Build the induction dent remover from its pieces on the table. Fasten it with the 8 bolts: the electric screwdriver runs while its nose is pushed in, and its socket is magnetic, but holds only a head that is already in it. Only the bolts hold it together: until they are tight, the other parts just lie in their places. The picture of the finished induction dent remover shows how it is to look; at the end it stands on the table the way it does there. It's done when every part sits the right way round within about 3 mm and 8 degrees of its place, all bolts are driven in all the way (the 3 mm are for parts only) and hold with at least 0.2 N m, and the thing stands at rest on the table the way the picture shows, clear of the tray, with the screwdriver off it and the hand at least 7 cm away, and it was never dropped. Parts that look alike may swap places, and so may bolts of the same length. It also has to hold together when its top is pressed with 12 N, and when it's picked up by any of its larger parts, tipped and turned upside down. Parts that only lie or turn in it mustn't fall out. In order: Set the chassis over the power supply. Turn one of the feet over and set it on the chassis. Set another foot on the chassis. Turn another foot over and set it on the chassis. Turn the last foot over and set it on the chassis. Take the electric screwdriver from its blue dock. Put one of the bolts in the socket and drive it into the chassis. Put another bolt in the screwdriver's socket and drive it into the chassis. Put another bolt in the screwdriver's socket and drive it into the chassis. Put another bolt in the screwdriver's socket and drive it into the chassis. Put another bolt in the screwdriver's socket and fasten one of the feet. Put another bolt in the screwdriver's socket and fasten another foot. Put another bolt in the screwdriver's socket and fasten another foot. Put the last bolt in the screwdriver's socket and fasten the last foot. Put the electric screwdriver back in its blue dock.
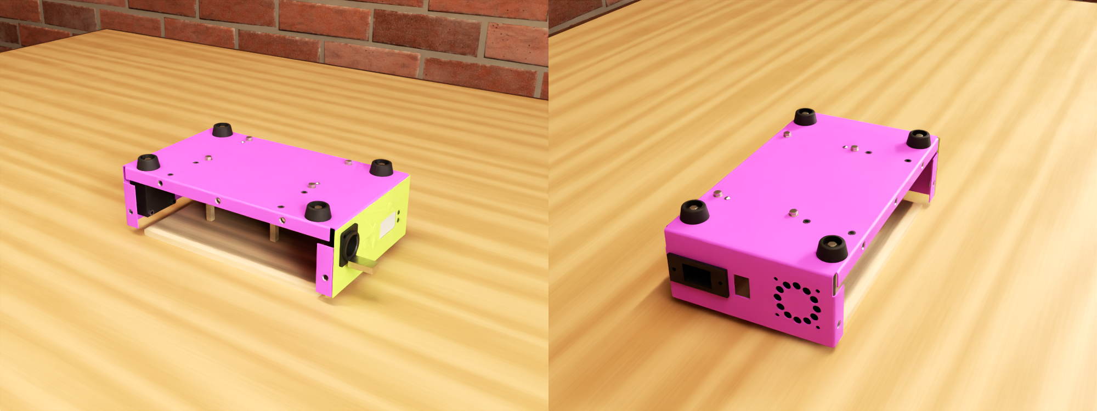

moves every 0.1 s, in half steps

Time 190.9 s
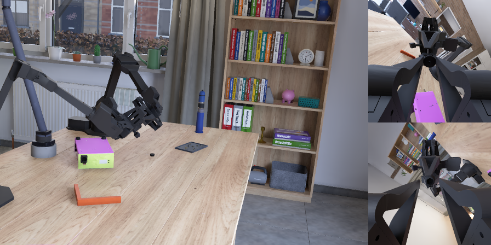C513 R462582632521498598431571517032 L460585634474500403428434519019

R504476526
R506476523
R505476521
R504476517
hold
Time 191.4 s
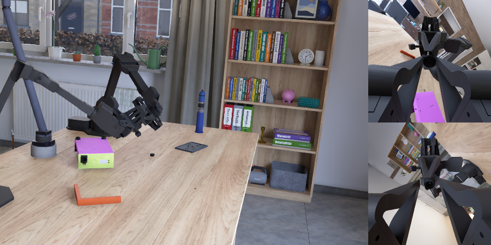C513 R462581636521498598431571516032 L460585634474500403428434519019

hold
hold
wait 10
R501478506503500497478
hold
hold
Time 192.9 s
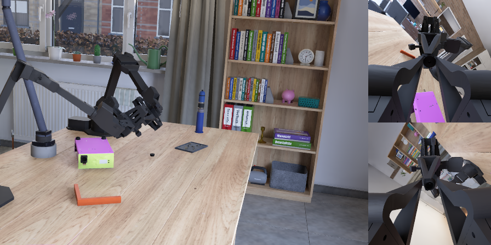C513 R462581636521498598431571516020 L460585634474500403428434519019

hold
hold
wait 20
L499476496495500497515
L499476496495500497513
hold
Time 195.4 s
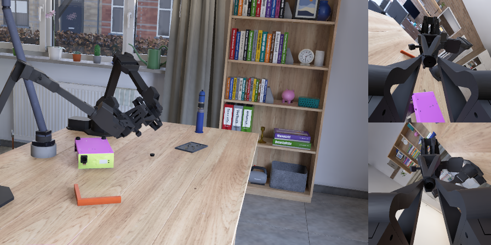C513 R462581636522498598432571517019 L460585634474501403428434519031

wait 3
R499476504 L498474499
R497472495505500495500 L500468508493500496500
R492468485502500493500 L503464520
R485468481502498491500 L504464534495502495500
R476466479497494486500 L506466542497504497500
R455464493493484481500 L498474548502508493500
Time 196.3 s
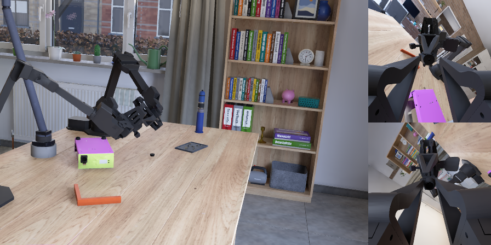C513 R461582635520499598431571515019 L461585637473501404428434519032

R430468509485472475500 L485488547511516493500
R406470528479460466500 L467502543520526489500
R387472543473450457500 L456518540531534484500
R370482549467442451500 L446546538544542479500
R366488548464438447500 L443566537553544474500
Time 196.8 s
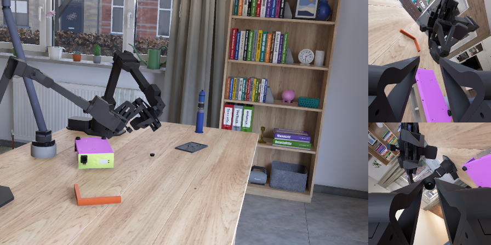C513 R444585639496515599444582486019 L454593646457521412429432518032

R369496535461436444500 L455574544561542470500
R375504521461436444500 L469578551566538465500
R386510506461436444500 L495576561568532460500
R400514494459436444500 L521570569567526454500
R414518484459438444500 L547562571566520449500
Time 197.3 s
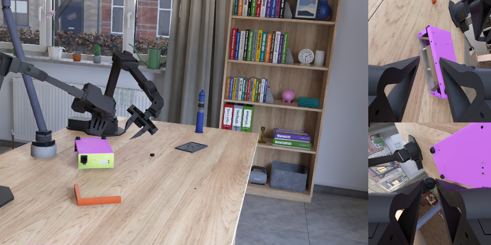C513 R420593642466548581486582445019 L449611657448565444420441506032

R430520474459438442500 L567554572565514445500
R446520464459440442500 L585540569561508439500
R461518458458442440500 L598526564556502436500
R476514454458444440500 L606510554548500436500
R492508452458446438500 L604500544538498439500
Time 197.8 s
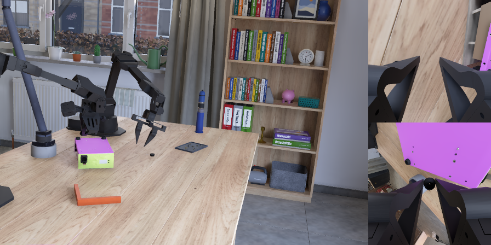C513 R409603634462581544537557426019 L464622672476596483404475490032

R506500451459448436500 L590496529528498448500
R519494452461450435500 L568496518520498458500
R525490461467454440500 L542506510511498470500
R525492469470460448500 L519514503506500482500
R522498480477470458500 L506520500
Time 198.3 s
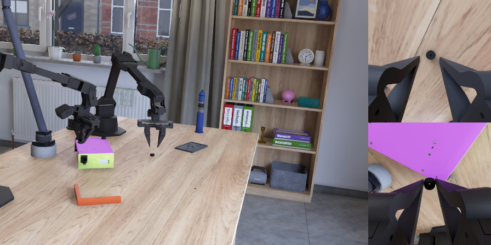C513 R410608625487599508574515434019 L476624678502600499401502486032

R516506488484478469500 L498522499
R507510496491486480500 L497514497
R502512500 L497508495500500498500
R497514505
R497514505
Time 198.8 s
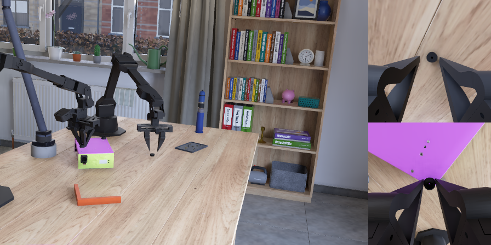C513 R412612623500600499581500441019 L476629678503600500401503486032

R497510505
R497506505
hold
hold
hold
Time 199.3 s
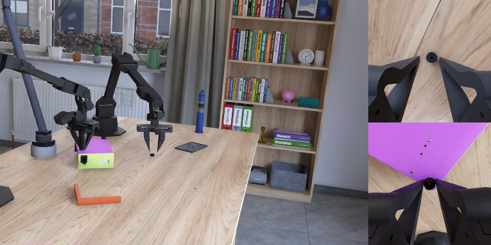C513 R412614623500600499581499441019 L476629678503600500401503486032

R499494504
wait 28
L499494494
R500494506 L497498495
R500496506 L496504493
R498498507 L494508493
R498498507 L494510493
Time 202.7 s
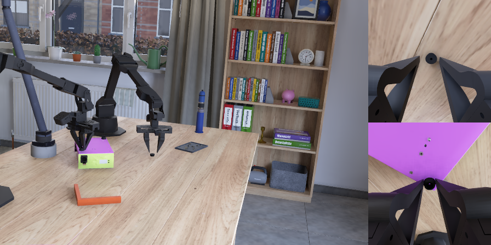C513 R412615623500600499581499441019 L475630678503600500401503486032

R496500507 L494510493
R497500505 L496508493
R497500505 L497504495
L497500495
hold
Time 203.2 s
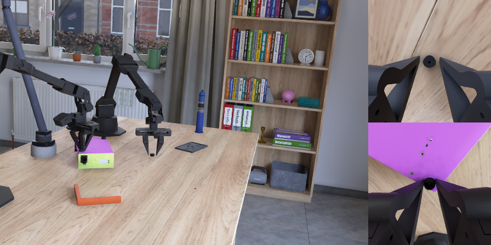C513 R412616623500600499581499441019 L475633678503600500401503486032

hold
hold
hold
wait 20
R499494504502500500515 L500492494498500499478
R499494504502500500509
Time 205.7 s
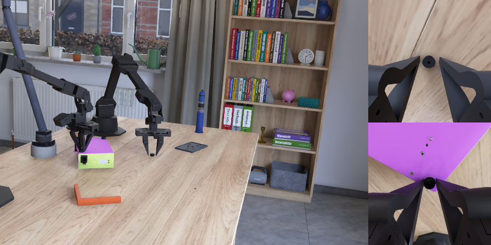C513 R411616623500600499581499441025 L475633678503600500401503486027

hold
R499494504
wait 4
R501486506503500497500
R504470509505500495500
R509454510507500494500 L502484493
R517442504509504494500 L505464488495500495500
R528432497509506494500 L509446485492500494500
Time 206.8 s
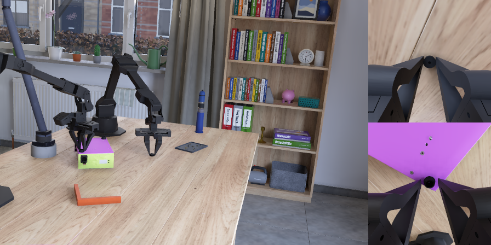C513 R411615623500600499581499441028 L474633678503600501401503486019

R541426482509512494500 L508432484
R555426464509518494500 L510422483
R568428444509524494500 L508426484
R579430427507530494500 L506438484
R585434411507534494500 L506448484
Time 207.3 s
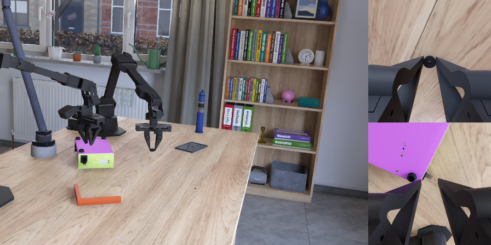C513 R420607615500600499573500432028 L475628678503600501401503486019

R586436398507538494500
R583438388507538494500
R580442381507540494500
R570452377505540495500
R561460373503540495500
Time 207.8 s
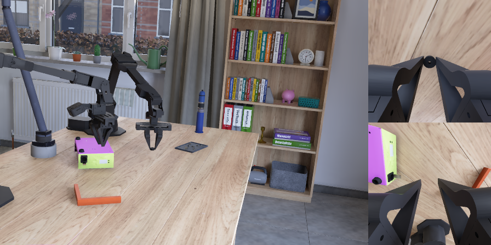C513 R435601593499600499553500415028 L475627678503600501401503486019

R554466371503540495500
R548472369503540495500
R539476369503540495500
R529482377503538495500
R521486394502532493500
